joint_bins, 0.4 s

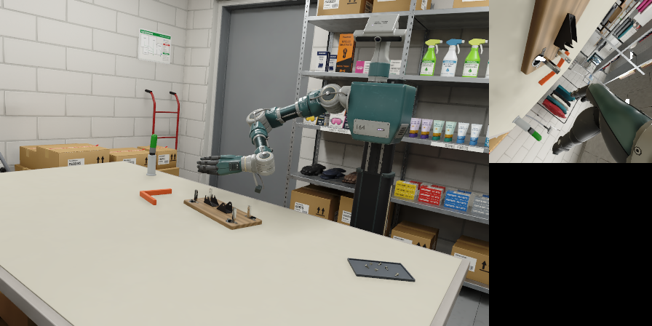R joints 20 68 -58 113 -21 -103 21, 403 -489 134, -18 -98 -7, 98 -17 -14, 96, tips 15 -13 123, 21 104 125, 4 106 126, -12 107 121, -28 104 102. Torso joints 701. Base. Camera 1503 480 420, -79 -58 -18, -60 79 9

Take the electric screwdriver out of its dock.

128 128 128 128 128 128 128 255 128 128 128 128 128 128 128 128 128 128 128 128 128 128 128 128 117 59 128
